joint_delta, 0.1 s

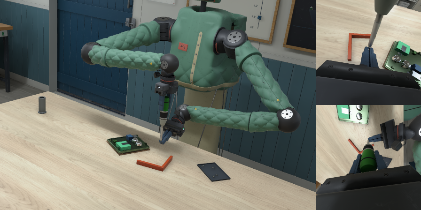R joints 79 13 -82 104 81 -97 7, 641 176 260, 1 1 -100, -99 12 -1, 36. L joints 46 54 -88 132 -15 -79 -90, 628 177 80, 88 0 -47, -1 -100 -3, 2. Torso joints 714. Base. Camera 2083 1066 898, -79 -51 -35, -57 82 9

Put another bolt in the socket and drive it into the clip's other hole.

R500500500500500500500489 L500500500500500500500498 B500500500
